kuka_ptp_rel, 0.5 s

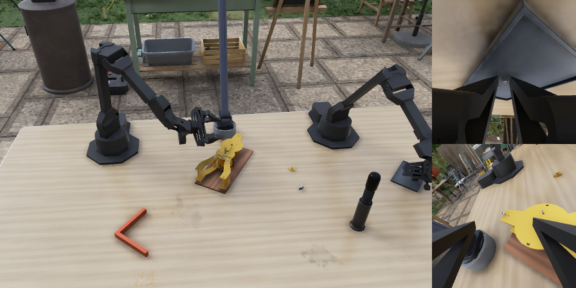R joints 59 4 131 102 45 -103, 152 -40 132, -29 87 -39, 89 10 -44, 66. L joints -20 34 90 -21 90 -28, 372 663 17, -61 16 -77, -25 -97 0, 13. Camera 1282 -183 918, -79 9 -60, 11 99 0

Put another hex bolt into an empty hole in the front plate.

L: PTP_REL {A1 0.01, A2 0.10, A3 -0.08, A4 -0.07, A5 0.05, A6 0.21}
L: GRIP(0.0)
